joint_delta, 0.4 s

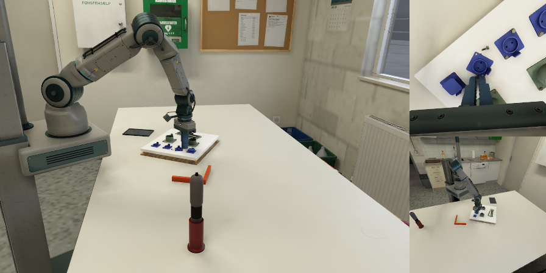R joints 43 52 35 111 -53 35 -151, 513 -129 48, -1 0 -100, 4 100 0, 5. Torso joints 546. Base. Camera -253 -1186 569, 60 72 -34, 77 -64 2

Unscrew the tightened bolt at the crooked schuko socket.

R507503508502488500460506 B500500500
